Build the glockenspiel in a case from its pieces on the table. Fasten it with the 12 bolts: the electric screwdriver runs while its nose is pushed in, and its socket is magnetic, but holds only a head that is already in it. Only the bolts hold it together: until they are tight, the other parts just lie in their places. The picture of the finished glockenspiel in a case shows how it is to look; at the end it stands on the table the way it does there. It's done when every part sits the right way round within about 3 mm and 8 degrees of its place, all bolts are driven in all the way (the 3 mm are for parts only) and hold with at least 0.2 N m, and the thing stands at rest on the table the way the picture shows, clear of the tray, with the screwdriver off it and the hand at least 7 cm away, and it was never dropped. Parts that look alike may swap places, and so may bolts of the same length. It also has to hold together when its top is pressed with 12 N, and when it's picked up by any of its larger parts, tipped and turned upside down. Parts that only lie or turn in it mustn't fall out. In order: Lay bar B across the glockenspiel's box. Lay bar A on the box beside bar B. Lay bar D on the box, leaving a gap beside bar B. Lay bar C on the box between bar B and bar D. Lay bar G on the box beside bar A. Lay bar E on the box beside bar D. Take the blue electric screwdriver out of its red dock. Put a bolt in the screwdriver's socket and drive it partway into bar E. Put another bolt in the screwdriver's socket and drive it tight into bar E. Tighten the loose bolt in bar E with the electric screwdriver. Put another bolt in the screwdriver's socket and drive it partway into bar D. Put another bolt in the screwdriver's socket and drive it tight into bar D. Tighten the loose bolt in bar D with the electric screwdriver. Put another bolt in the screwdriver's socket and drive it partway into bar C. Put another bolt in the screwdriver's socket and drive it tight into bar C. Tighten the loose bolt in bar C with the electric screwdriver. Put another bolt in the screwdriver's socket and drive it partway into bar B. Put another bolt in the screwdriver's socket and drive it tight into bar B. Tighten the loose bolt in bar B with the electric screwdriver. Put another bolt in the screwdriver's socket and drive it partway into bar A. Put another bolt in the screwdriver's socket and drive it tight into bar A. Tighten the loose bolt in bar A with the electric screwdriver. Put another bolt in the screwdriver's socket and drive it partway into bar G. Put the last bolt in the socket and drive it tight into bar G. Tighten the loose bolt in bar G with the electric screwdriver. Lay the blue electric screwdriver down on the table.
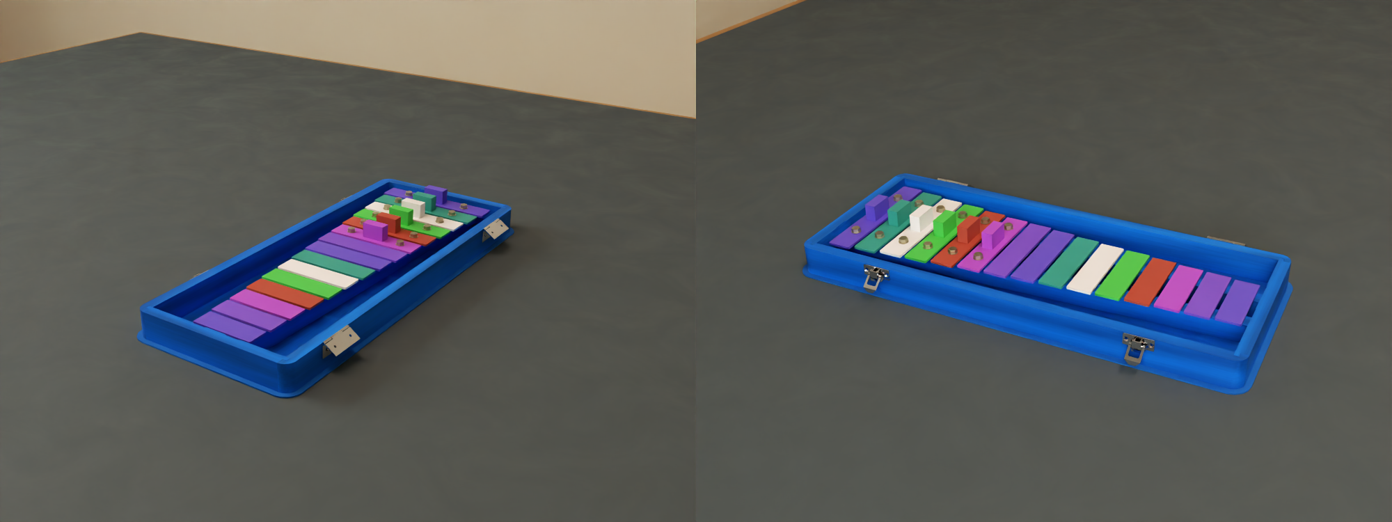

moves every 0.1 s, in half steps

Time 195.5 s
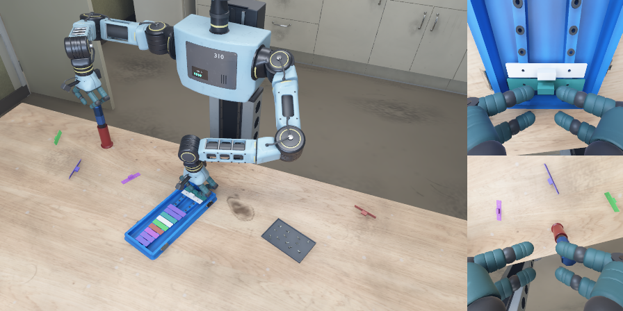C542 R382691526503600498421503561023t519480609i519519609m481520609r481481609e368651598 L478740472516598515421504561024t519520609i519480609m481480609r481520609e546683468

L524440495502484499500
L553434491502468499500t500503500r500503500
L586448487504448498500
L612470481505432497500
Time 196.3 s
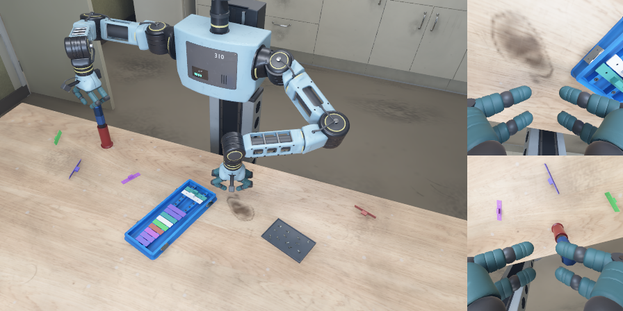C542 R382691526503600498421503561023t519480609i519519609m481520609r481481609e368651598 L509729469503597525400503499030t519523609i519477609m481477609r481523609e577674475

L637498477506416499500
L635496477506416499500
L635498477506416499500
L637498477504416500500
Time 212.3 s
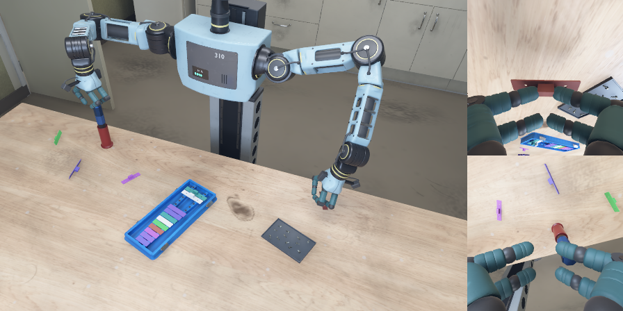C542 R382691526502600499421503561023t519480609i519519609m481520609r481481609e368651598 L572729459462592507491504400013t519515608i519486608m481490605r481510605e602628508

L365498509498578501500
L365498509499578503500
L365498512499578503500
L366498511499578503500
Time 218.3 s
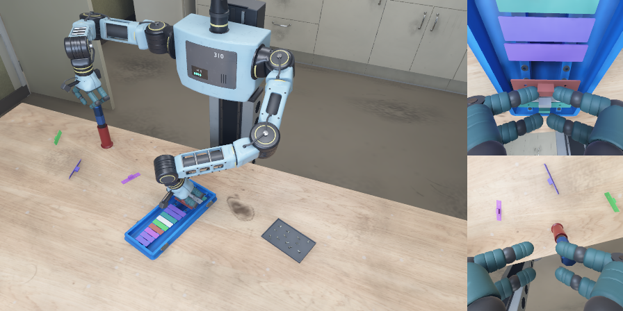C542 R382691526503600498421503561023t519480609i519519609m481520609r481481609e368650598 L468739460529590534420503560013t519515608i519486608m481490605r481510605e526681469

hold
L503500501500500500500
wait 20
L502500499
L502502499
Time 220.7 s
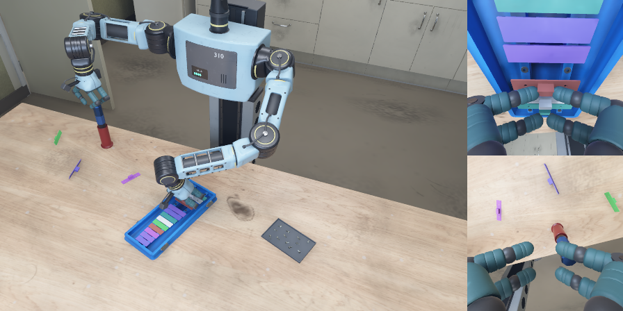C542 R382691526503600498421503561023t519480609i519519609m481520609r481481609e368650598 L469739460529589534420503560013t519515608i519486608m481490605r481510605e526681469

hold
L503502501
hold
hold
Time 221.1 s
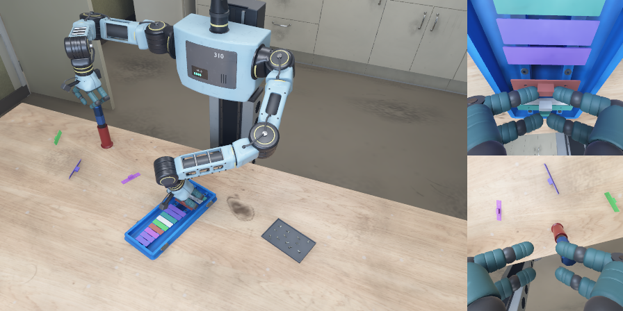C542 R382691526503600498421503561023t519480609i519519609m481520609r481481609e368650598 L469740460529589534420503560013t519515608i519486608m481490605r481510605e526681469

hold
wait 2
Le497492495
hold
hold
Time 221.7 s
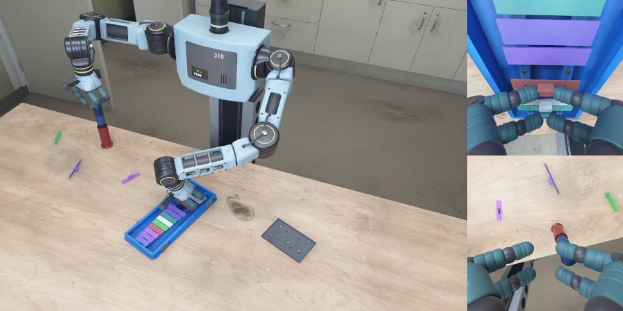C542 R382691526503600498421503561023t519480609i519519609m481520609r481481609e368650598 L469740460529589534420503560013t519515608i519486608m481490605r481510605e526680469

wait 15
L501498502
L501496502
hold
L503498501
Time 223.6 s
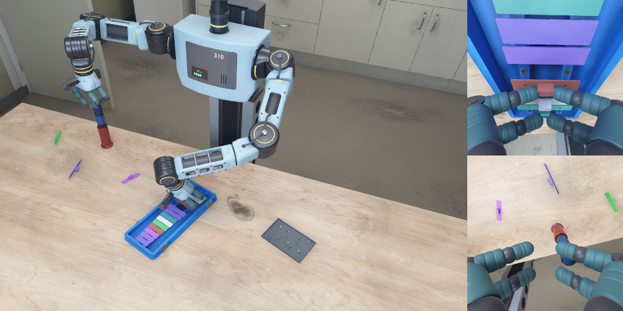C542 R382691526503600498421503561023t519480609i519519609m481520609r481481609e368651598 L468739460529589534420503560013t519515608i519486608m481490605r481510605e526680469

L503500501
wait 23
L502498499500498500500
hold
hold
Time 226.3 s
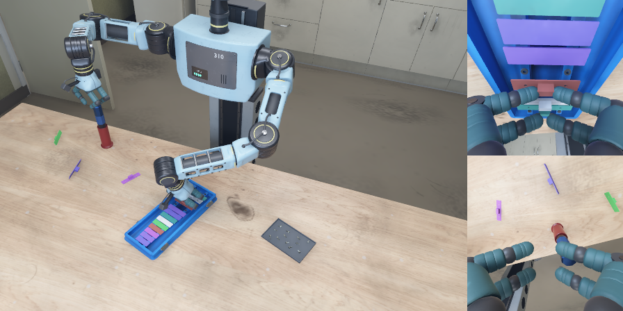C542 R382691526503600498421503561023t519480609i519519609m481520609r481481609e368651598 L468739460529589534420503560013t519515608i519486608m481490605r481510605e526680469

L503500501
hold
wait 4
Le498492496
hold
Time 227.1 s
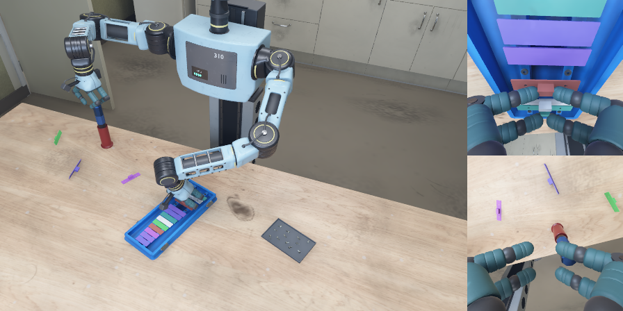C542 R382691526503600498421503561023t519480609i519519609m481520609r481481609e368651598 L468740460529589534420503560013t519515608i519486608m481490605r481510605e526680469

hold
hold
hold
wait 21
Lt500499499i500502499
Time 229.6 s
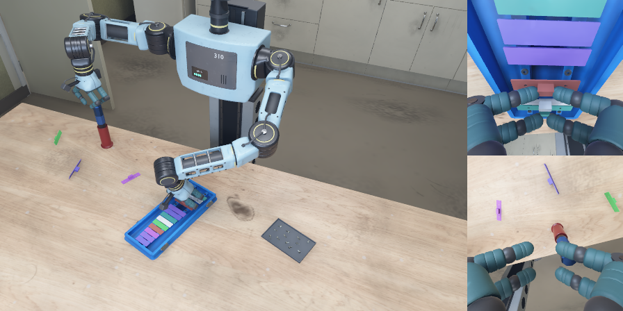C542 R382691526503600498421503561023t519480609i519519609m481520609r481481609e368651598 L468740460529589534420503560013t519515608i519486608m481490605r481510605e526679468

Lt500501500i500499500m500499500r500501500
Lt500503500i500497500m500497500r500503500
Lt500504500i500496500m500495500r500505500
hold
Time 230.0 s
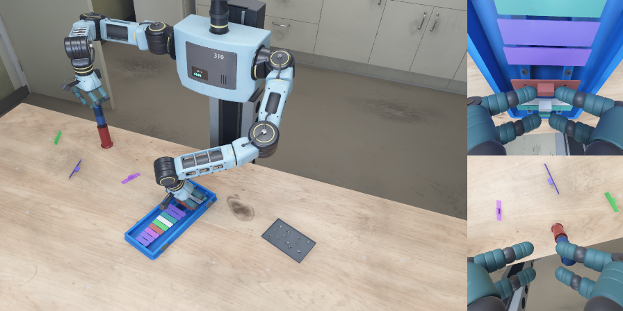C542 R382691526503600498421503561023t519480609i519519609m481520609r481481609e368651598 L468740460529589534420503560020t519519608i519483608m481487605r481513605e526679468

Lt500501500m500495501r500505501
Li500498500m500495502r500505502
Lt500500501i500499501m500496503r500505503
Li500499501m500497503
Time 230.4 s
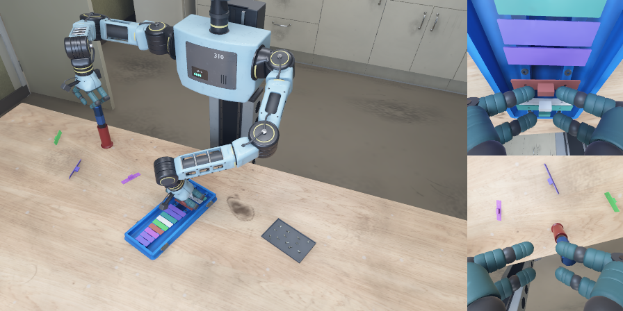C542 R382691526503600498421503561023t519480609i519519609m481520609r481481609e368651598 L468740460529589534420503560023t519519609i519481609m481482608r481519608e526679468

Lm500498502
Lm500498501
Lr500501501
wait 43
R499486503500502500500 L501482502
R494468505502504499500t500498500i500503500m500503500r500497500 L503460501
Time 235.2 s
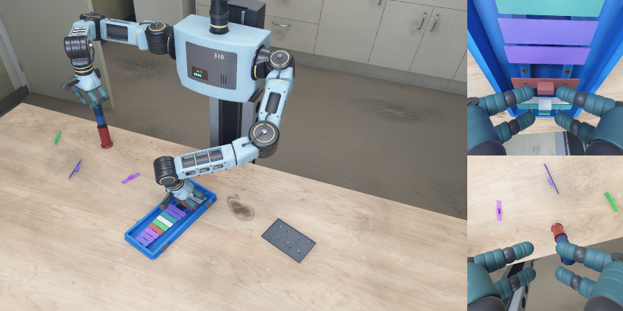C542 R382690526503600499421503561023t519480609i519520609m481520609r481480609e368651598 L468738460529589534420503560023t519520609i519480609m481480609r481520609e526679468

R475468514505514496500t500497500r500496500 L513430500498500501500e523468483
R454480524508526494500i500503500 L530404497495500504500
R436496534511536491500 L558398493492500506500e576438469
R425504539511540491500 L585404489490500507500
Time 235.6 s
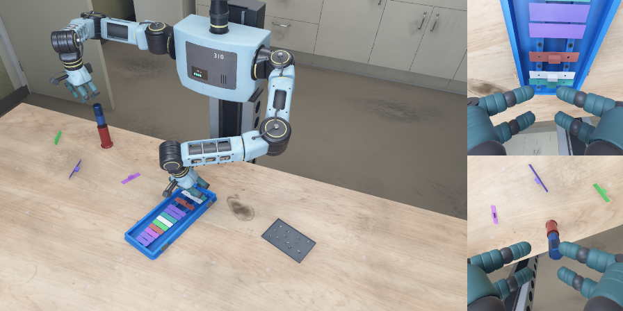C542 R374687530507600502431503572029t519477609i519523609m481523609r481477609e369650600 L474724459527592530420504560023t519520609i519480609m481480609r481520609e533673464

R422508541511540491500 L606416486488500508500
R419508540510542489500 L617424486487500510500
R419508540510542489500 L620428484485500511500
R420510541509542487500 L624432482485500511500
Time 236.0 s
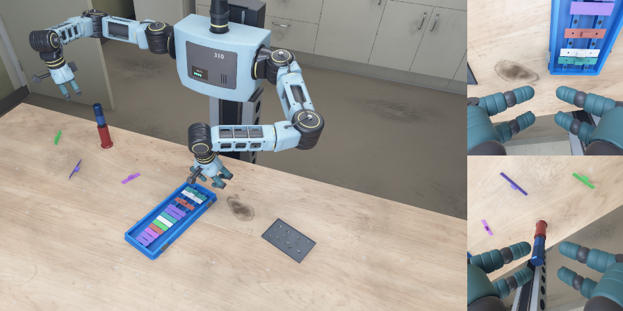C542 R361688535516599506450503587030t519477609i519523609m481523609r481477609e370650602 L492711457520595522419503559023t519520609i519480609m481480609r481520609e555665463

R420510541509542487500 L624432482484500509500
R420510541508542488500 L625432484484500509500
R418516542507542486500 L625432484484500509500
R418524542507542486500 L625432484485500511500
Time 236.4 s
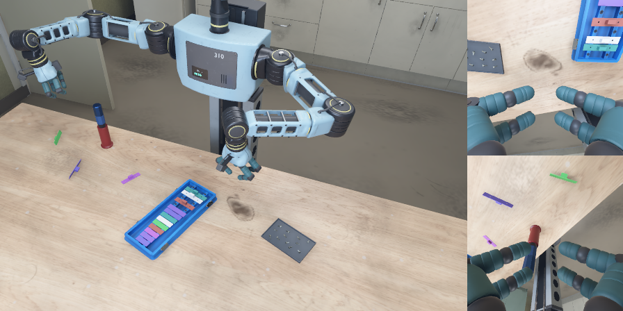C542 R348690541526596505473503596030t519477609i519523609m481523609r481477609e370650602 L513700454513598513419503559023t519520609i519480609m481480609r481520609e576658471

R424544540505540487500 L624434482485500511500
R429570537504536489500 L621436481484500509500
R445592528503530492500 L608444485486500509500
R461606520502522495500 L589454488489500505500
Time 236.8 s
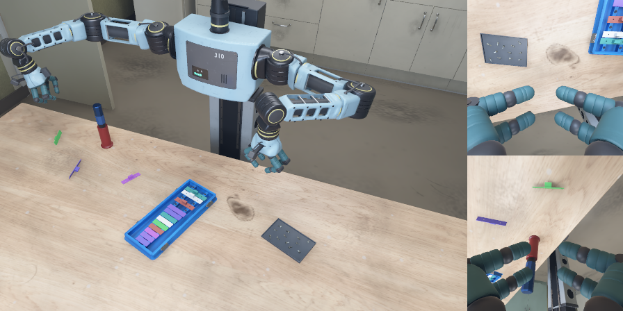C542 R337701546534594501493502600030t519477609i519523609m481523609r481477609e369652600 L531690451507600504419503558023t519520609i519480609m481480609r481520609e594653485

R477608513 L560468492493500503500
R488604508500506500500
R495598504
R499594503
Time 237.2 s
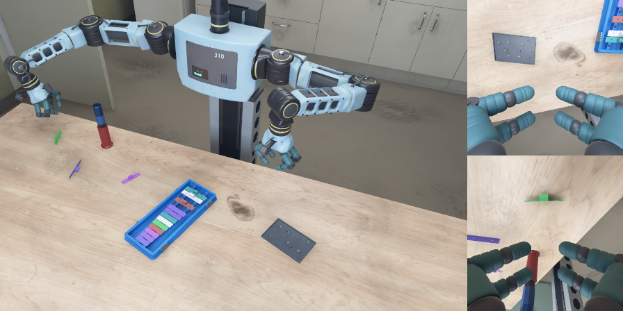C542 R334718547536593500497501600030t519477609i519523609m481523609r481477609e368654597 L537687450506600502419504558023t519520609i519480609m481480609r481520609e598651491

R501590502
R503588501
R503582501 L503500503
R501572502
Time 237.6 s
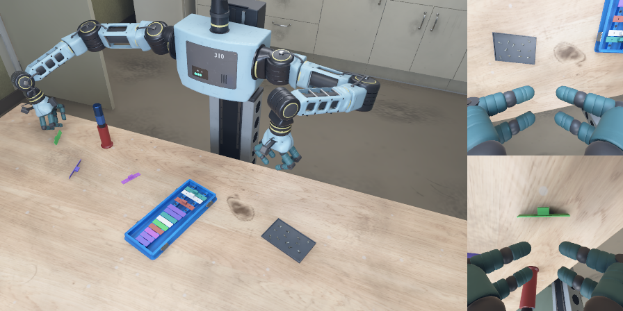C542 R334733547536593500497501600030t519477609i519523609m481523609r481477609e367658594 L537687450506600502419504558023t519520609i519480609m481480609r481520609e598651491

R501550502
R501526502
hold
hold
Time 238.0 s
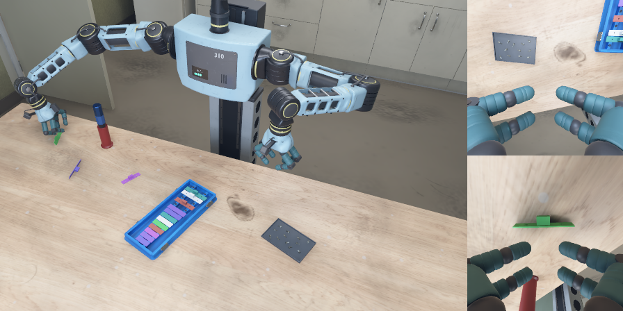C542 R334738547535594500497502600030t519477609i519523609m481523609r481477609e367660592 L537687450506600502419504558023t519520609i519480609m481480609r481520609e598651491

hold
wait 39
R498500501
R487512500
R474524497500498500500
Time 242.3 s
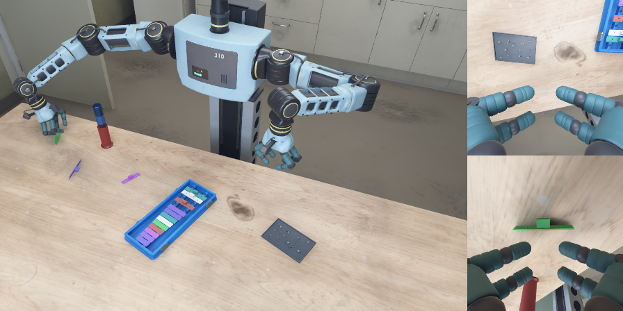C542 R333739547535594499497502600030t519477609i519523609m481523609r481477609e367661591 L537687450506600502419504558023t519520609i519480609m481480609r481520609e598651491

R474536497
R483540497501498502500
R500530500501498502500
R514516502
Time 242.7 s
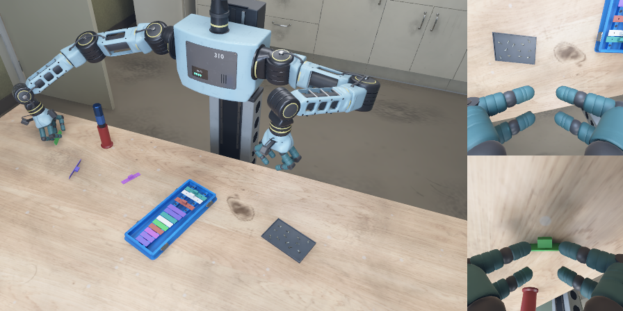C542 R330745546535594500496501600030t519477609i519523609m481523609r481477609e367665585 L537687450506600502419504558023t519520609i519480609m481480609r481520609e598651491

R523504503
R526500503
R526498503
R525498502
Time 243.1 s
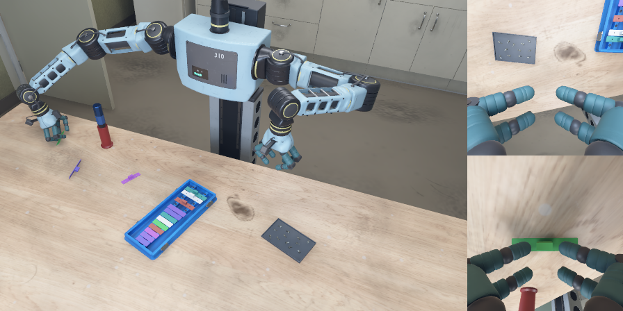C542 R334745546534594500496501600030t519477609i519523609m481523609r481477609e367664588 L537687450506600502419504558023t519520609i519480609m481480609r481520609e599651491

R519498502
hold
hold
hold
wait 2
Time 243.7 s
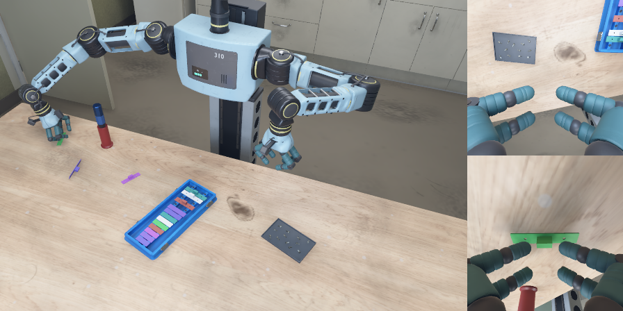C542 R336745546535594500496501600030t519477609i519523609m481523609r481477609e367663590 L537687450506600502419504558023t519520609i519480609m481480609r481520609e598651491

hold
hold
hold
hold
hold
hold
hold
hold
hold
R501498502
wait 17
R503502501i500499500m500499500r500501500
R504508500t500502499i500496499m500496498r500504499
R505514502t500504498i500495497m500494497r500506497
Rt500505498i500494497m500493497r500507497
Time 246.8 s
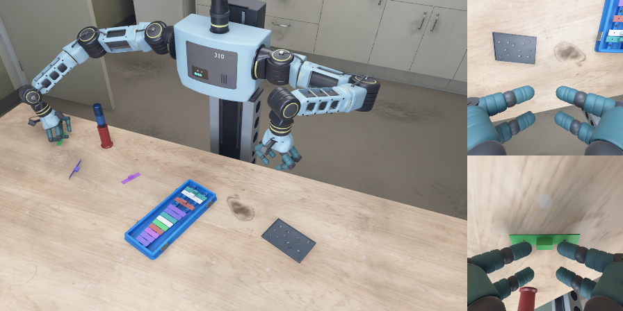C542 R336746547535594500496501600025t519479608i519520608m481520608r481480608e367663590 L537687450506600502419504558023t519520609i519480609m481480609r481520609e598651491

R503506501t500504499i500494498m500494498
Rt500503499r500504499
Rt500503499i500496499m500496499r500503499
Rt500503500r500503500
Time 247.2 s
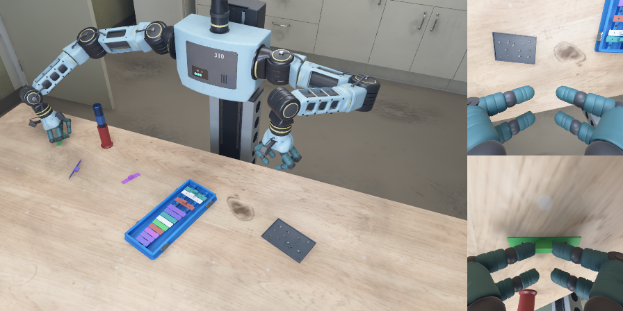C542 R336747547535594500496501600015t519483607i519515606m481514606r481485606e367663590 L537687450506600502419504558023t519520609i519480609m481480609r481520609e598651491

Rt500503500i500497500m500497500r500503500
Rt500503500i500497500
R503498501t500503499i500496499m500498500r500502500
Rt500504499i500495499m500498500r500502500
Rr500502500
Ri500495498m500498500r500502500
hold
Rt500504498
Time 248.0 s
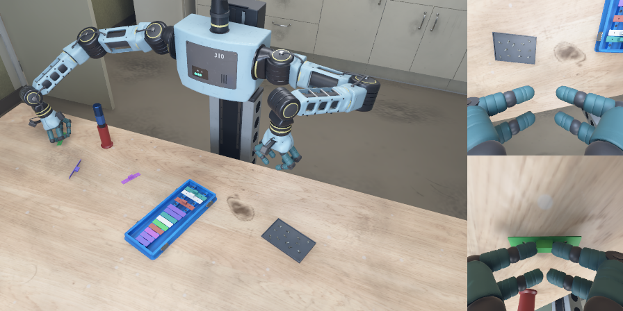C542 R336747546535594500496501600013t519485608i519514607m481509606r481490606e367663590 L537687450506600502419504558023t519520609i519480609m481480609r481520609e598651491

hold
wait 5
Re504518505
hold
hold
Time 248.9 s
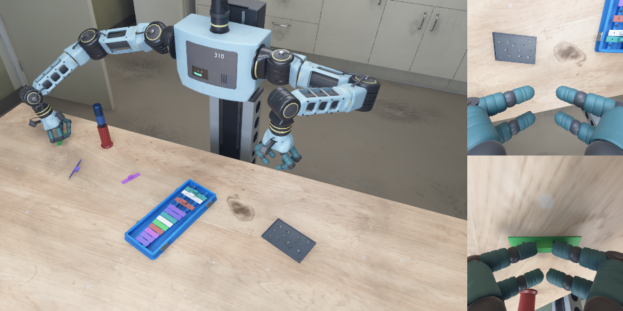C542 R337747546535594500496501600013t519485608i519514608m481509606r481490606e368665590 L537687450506600502419504558023t519520609i519480609m481480609r481520609e598651491

hold
hold
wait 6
R501498502
R501482502
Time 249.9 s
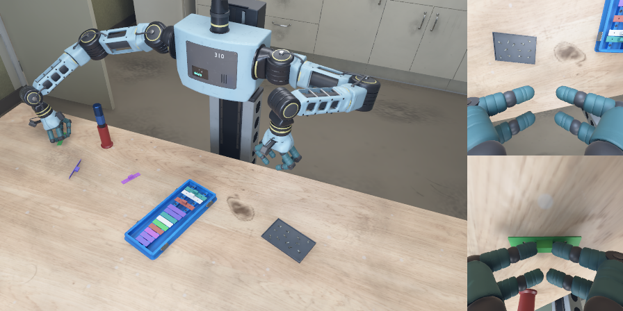C542 R337747546535594500496501600013t519485608i519514608m481509606r481490606e368665591 L537687450506600502419504558023t519520609i519480609m481480609r481520609e599650491

R502458504
R501424502
R503394501
R503374501
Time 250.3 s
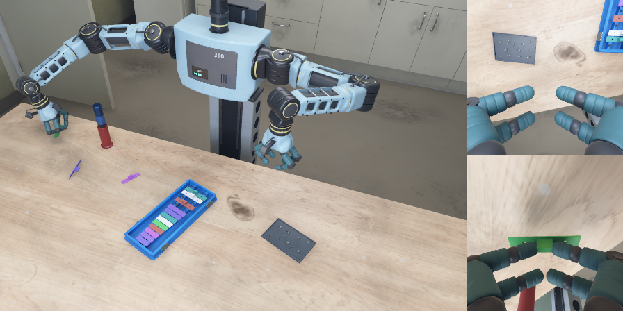C542 R337734547534594500496501600013t519485608i519514608m481509606r481490606e368661594 L537687450506600502419504558023t519520609i519480609m481480609r481520609e598650491

R503364501
R508362498502498499500
R515362493
R530370484502494499500
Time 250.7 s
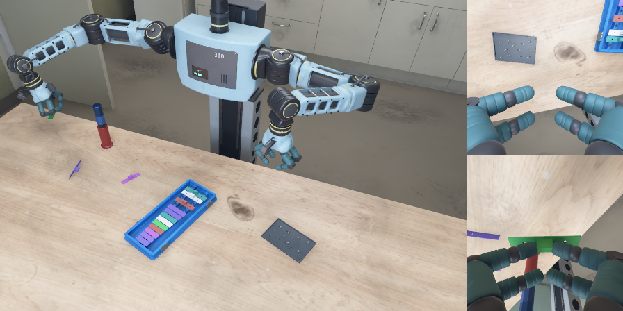C542 R338712546534594501495501600013t519485608i519514608m481509606r481490606e369654599 L537687450506600502419504558023t519520609i519480609m481480609r481520609e598650491

R548378476501492497500
R568394462501488497500
R586412452499484498500i500494497
R601436442499482498500
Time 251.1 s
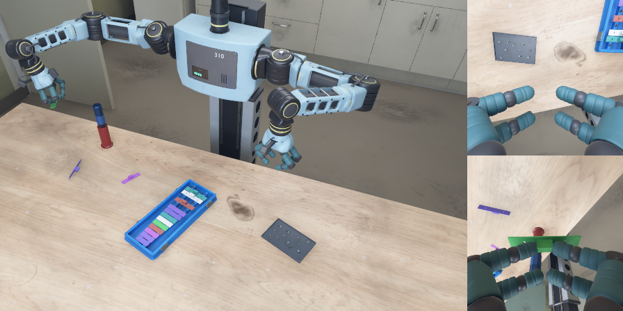C542 R349695539534594503488501599013t519485608i519514608m481509606r481490606e369651601 L537687450506600502419504558023t519520609i519480609m481480609r481520609e598651491

R612456437501480497500
R617474433501478497500
R620486431501478497500
R622494430499478498500
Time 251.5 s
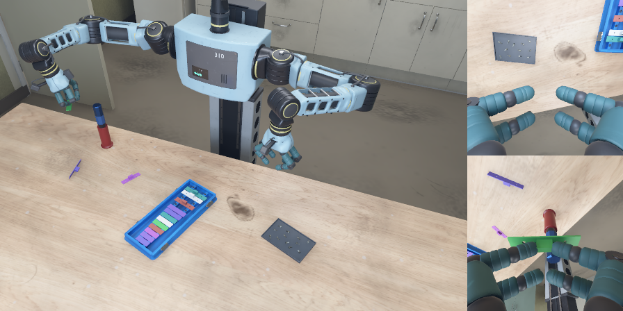C542 R367691529533594508476500597013t519485608i519514608m481509606r481490606e368653596 L537687450506600502419504558023t519520609i519480609m481480609r481520609e598651491

R622498430499478498500
R622500430499478498500e490528430
R624498430498478496500
R623498432498480496500
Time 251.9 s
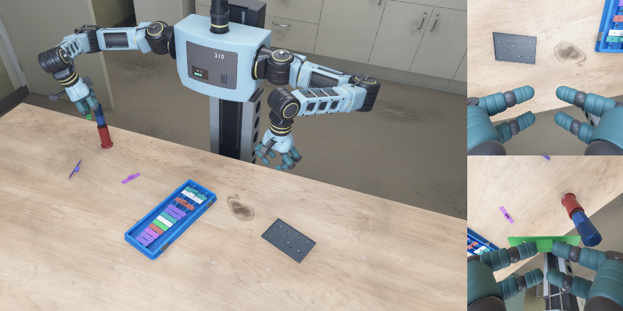C542 R387691518532594512464500593013t519485608i519514608m481509606r481490606e366658585 L537687450506600502419504558023t519520609i519480609m481480609r481520609e598651491

R623498432499480498500
R623500432499478498500i500494496e508518397
R621498433499478498500t500503499e511498396
R621496433497478499500
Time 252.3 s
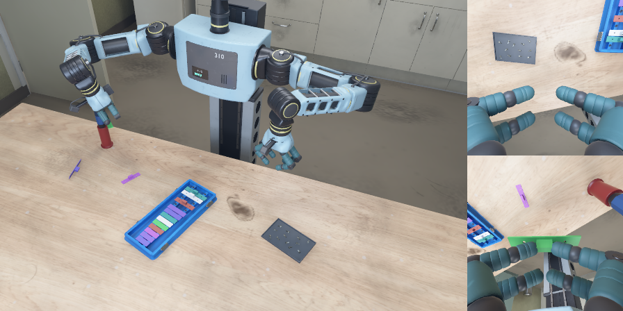C542 R407691507531594516453500588013t519485608i519514608m481509606r481490606e367661569 L537687450506600502419504558023t519520609i519480609m481480609r481520609e598651491

R621496433497480499500e527482391
R623498432497480499500
R623500432499478498500t500504498i500495497e546486384
R623500432499478498500 Le499506498
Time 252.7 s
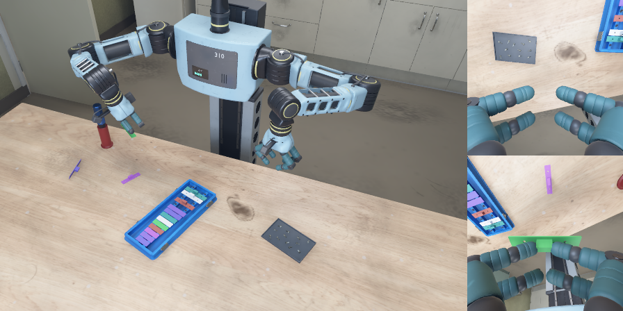C542 R426691496529594520442500582013t519485609i519514608m481509606r481490606e372659550 L537687450506600502419504558023t519520609i519480609m481480609r481520609e599650491

R622498430499478498500e565476388
R622498430497480499500
R620502431497480499500
R620506431497480499500
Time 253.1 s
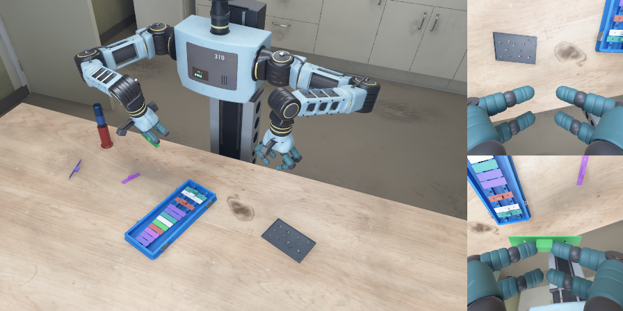C542 R446691484526593524433500574013t519485609i519514608m481509606r481490606e384656532 L537687450506600502419504558023t519520609i519480609m481480609r481520609e598651491

R618512432497480499500
R616528436497480499500
R609548441496480500500
R592574451496484500500
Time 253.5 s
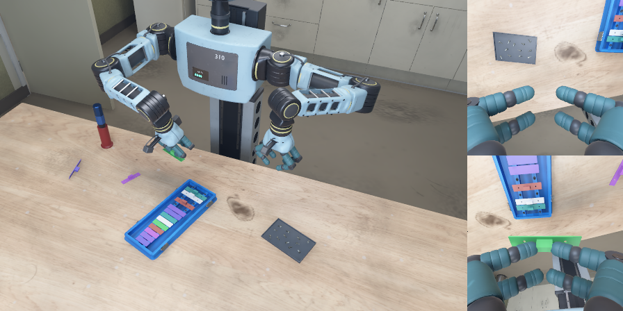C542 R464696474523593527424500565013t519485609i519514608m481509606r481490606e402656518 L537687450506600502419504558023t519520609i519480609m481480609r481520609e598651491

R574596464495488498500
R546604476
R525606488497496499500
R509600496497498499500
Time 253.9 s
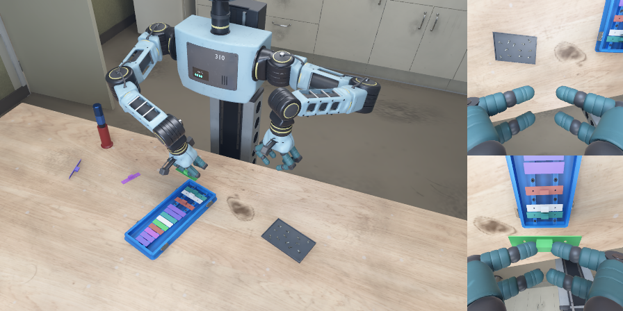C542 R472713470523593528422501562013t519485609i519514608m481509606r481490606e413662514 L537687450506600502419504558023t519520609i519480609m481480609r481520609e598651491

R504598498
R500598500
R498596501
R499588503
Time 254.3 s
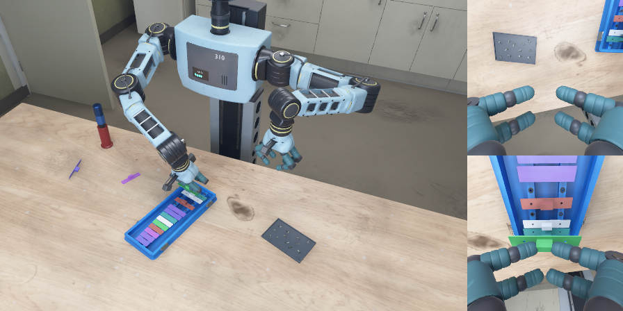C542 R472729469523593527421501562013t519485609i519514608m481509606r481490606e416669515 L537687450506600502419504558023t519520609i519480609m481480609r481520609e598651491

R497574503
R498550505
R500526504
R499510503
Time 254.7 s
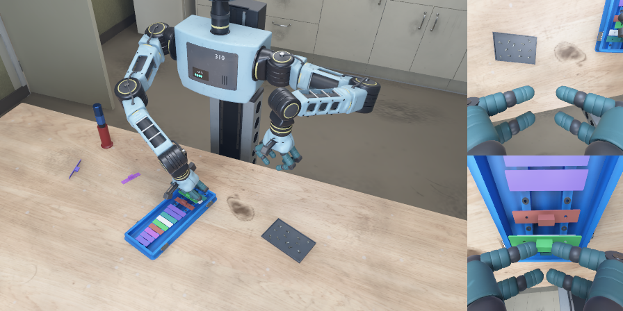C542 R472737469523594527421501562013t519485609i519514608m481509606r481490606e417673515 L537687450506600502419504558023t519520609i519480609m481480609r481520609e598651491

hold
hold
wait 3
Rt500504497
hold
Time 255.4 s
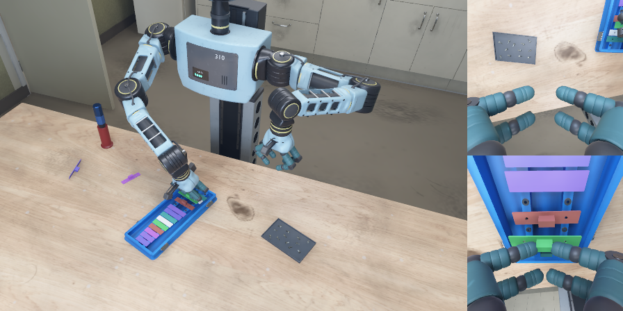C542 R472738469523594527422502562012t519485608i519514608m481509606r481490606e417673515 L537687450506600502419504558023t519520609i519480609m481480609r481520609e598651491

hold
hold
Rt500503498
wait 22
R497504503
R495512504499502498500
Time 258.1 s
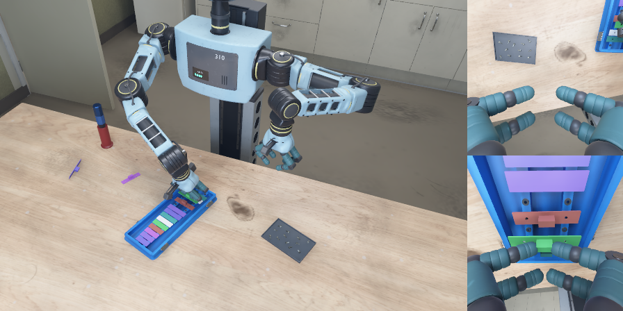C542 R472738469523594527421502562013t519485608i519514608m481509606r481490606e417673515 L537687450506600502419504558023t519520609i519480609m481480609r481520609e598651491

R495518503
R495520503
R496514502
R499508503
